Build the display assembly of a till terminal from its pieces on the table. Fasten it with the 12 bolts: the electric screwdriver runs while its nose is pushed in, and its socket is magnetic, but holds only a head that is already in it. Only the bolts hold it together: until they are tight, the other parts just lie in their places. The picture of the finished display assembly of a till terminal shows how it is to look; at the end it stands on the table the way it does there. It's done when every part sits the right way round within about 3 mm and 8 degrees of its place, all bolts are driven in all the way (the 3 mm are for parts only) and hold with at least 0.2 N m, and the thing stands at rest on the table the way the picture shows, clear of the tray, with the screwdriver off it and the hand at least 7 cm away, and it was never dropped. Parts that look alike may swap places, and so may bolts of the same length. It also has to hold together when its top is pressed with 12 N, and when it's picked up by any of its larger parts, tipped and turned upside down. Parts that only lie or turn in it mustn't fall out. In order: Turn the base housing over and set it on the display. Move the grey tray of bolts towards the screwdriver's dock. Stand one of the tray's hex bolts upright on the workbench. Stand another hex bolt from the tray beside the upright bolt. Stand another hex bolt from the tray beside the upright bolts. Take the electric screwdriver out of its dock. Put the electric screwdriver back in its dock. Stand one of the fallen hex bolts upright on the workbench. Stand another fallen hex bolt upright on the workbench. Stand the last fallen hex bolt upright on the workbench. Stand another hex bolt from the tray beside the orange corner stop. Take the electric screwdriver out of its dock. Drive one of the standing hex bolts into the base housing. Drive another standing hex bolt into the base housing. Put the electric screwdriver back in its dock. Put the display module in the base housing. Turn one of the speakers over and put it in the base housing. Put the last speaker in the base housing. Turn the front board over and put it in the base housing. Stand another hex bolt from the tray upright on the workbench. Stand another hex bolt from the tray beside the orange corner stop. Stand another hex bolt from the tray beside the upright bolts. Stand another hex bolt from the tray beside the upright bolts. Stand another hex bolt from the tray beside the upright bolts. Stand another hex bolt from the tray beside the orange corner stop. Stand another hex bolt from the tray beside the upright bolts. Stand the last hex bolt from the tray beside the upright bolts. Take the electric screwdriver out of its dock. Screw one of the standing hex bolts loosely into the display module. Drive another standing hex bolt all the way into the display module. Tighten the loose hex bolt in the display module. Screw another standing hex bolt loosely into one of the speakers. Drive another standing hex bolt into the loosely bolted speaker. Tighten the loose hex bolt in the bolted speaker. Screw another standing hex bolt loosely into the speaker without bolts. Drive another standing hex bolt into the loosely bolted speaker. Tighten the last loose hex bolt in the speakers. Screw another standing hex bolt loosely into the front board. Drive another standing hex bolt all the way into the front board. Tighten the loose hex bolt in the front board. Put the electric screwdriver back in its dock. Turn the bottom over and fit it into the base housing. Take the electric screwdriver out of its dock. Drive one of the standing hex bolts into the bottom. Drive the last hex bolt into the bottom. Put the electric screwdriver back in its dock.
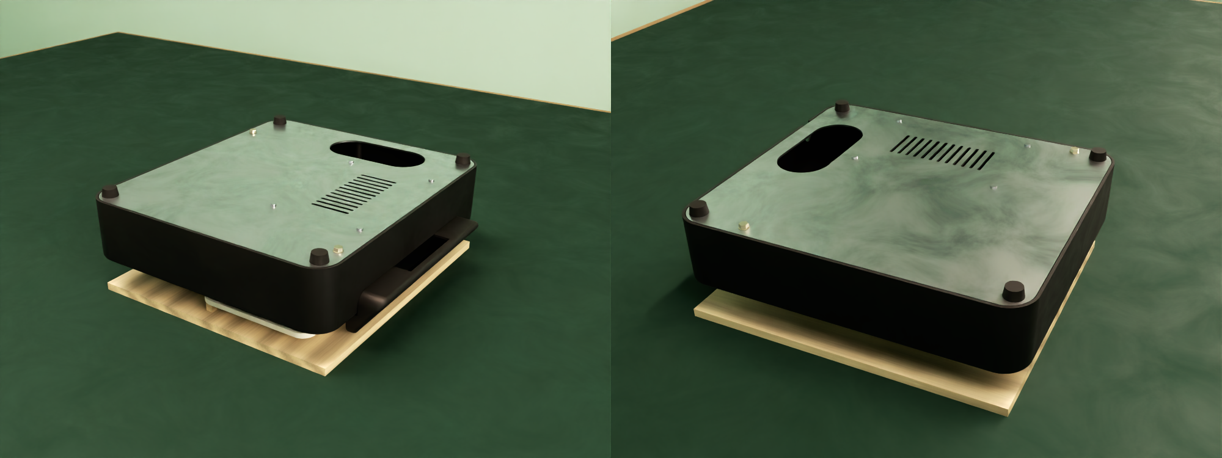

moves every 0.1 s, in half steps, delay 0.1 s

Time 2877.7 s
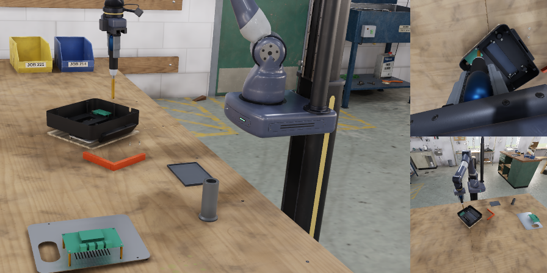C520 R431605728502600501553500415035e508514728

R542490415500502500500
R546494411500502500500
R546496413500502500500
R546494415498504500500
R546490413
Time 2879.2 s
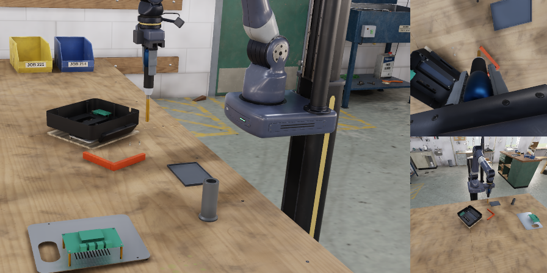C520 R468600657503600501546500411035e527507704

R548492419498502500500
R546492417500504500500
R546492415500504500500
R546490411
R546490411498502500500
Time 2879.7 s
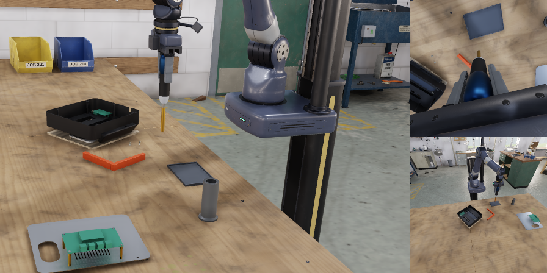C520 R481599634502600501544500410035e530510694

R544492407
R546492407498502500500
R546492411500504500500
R546490415
R546488413498502500500
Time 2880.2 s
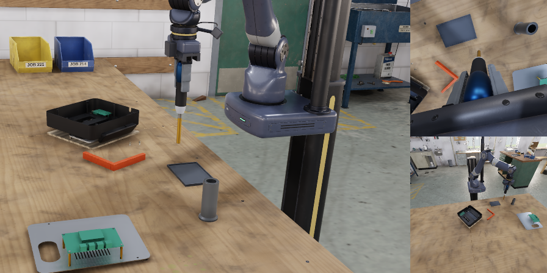C520 R494597608502600501541500409035e531518679

R548488415498502500500
R548490415498502500500
R548492419498502500500
R546494423500504500500
R538498435
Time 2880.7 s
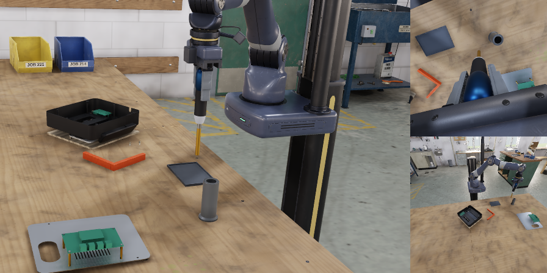C520 R507595584502600500540499408035e534531663

R529502445
R519500464
R510502482
R504498494498502500500
hold
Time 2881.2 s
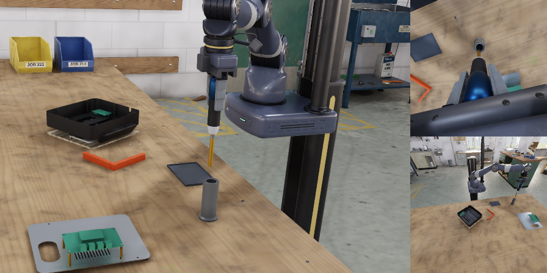C520 R513596570502600501538500408035e535549651

hold
hold
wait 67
R502502504
R504512504
R506526504
